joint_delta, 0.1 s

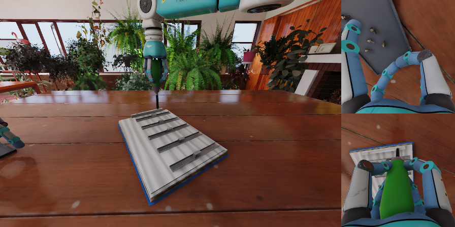R joints 94 35 -77 56 -84 90 -5, 603 -171 154, 1 -1 -100, -70 -71 0, 26, tips 0 -21 122, 20 0 122, 0 19 122, -21 0 122. L joints 99 51 -116 79 -66 57 14, 548 289 30, 0 0 -100, 93 -38 0, 0, tips 0 5 111, 75 0 122, 0 -6 111, -75 0 122. Torso joints 358. Base. Head -24 25. Camera 162 -37 221, 83 -37 -42, -40 -92 0

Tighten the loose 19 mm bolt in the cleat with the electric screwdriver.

R497497498497499498499485t501531479i460498466m503460466r538498470 L500499500499501501499501t500494495i501500501m500510492r500500500 B500500500 E499500
